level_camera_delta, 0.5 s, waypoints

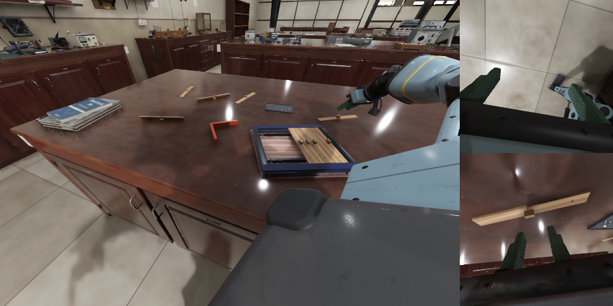R 544 311 692, -11 77 63, -99 0 -17, 36. L -406 379 -427, 0 100 1, 36 -1 93, 110. Base. Head -49 41. Camera 378, 0 65 76, 100 0 0

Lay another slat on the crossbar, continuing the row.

R506545514501499501500 L500501500500500500500
